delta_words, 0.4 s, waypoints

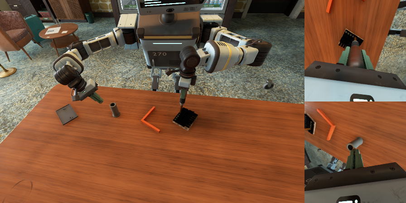R -315 562 525, 43 90 6, -86 43 -29, 3. L 134 528 521, -1 100 0, 33 0 94, 34. Base. Camera 717, -4 74 67, 100 5 0

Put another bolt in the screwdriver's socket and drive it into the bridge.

R right 100 down 2 near 18 tipnear 9 ccw 19 tipright 11 close 3 L right 1 down 6 near 1 tipaway 0 close 34 B500500500
